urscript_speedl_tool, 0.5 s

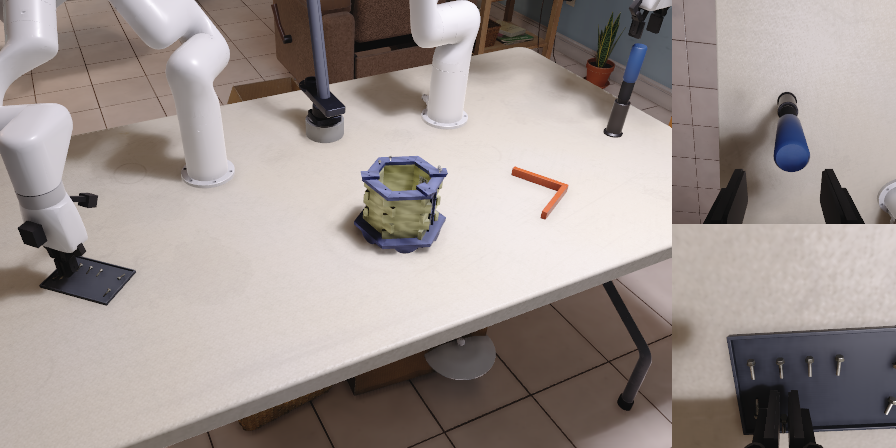R -507 770 869, 0 100 0, 93 0 -38, 6. L 733 528 1437, 0 100 0, -86 0 -51, 56. Camera 1572, 0 62 79, 100 0 0

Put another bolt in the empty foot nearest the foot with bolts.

speedl(in_tool([0.057, 0.094, -0.164, -0.03, 0.04, 0.18]), a=5) # right
rq_move(255) # right
speedl(in_tool([0.000, 0.000, 0.000, 0.00, 0.00, 0.00]), a=5) # left
rq_move(96) # left
